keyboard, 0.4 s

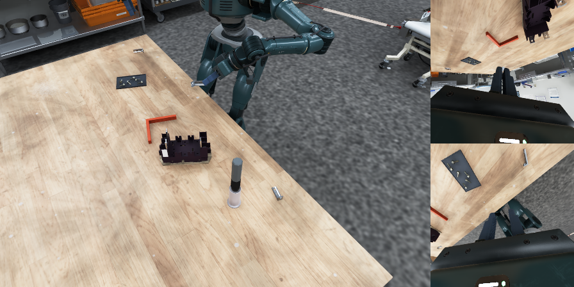R -394 606 1380, 26 97 1, -5 0 100, 28. L -32 636 871, -73 68 8, -38 -30 -87, 4. Base. Camera 1654, 0 75 67, 100 0 0

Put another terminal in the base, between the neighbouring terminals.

L> a40 r53 s34 k18 e7 l11 x4
